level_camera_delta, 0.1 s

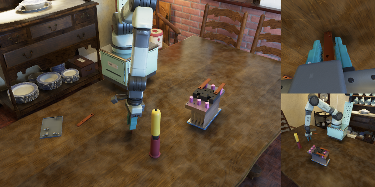R -45 825 997, -12 99 -3, 30 1 -95, 27. Camera 877, 0 55 84, 100 0 0

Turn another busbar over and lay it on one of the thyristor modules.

R497501499506500481500
